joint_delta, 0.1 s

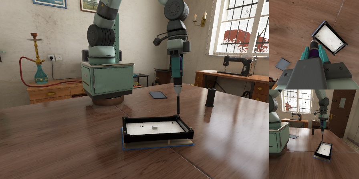R joints -12 28 8 116 -7 30 -1, 431 113 226, 11 4 -99, 44 -90 1, 32. Camera 793 -322 307, -81 53 -27, 54 84 2

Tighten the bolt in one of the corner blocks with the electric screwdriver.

R498494497509497491503490
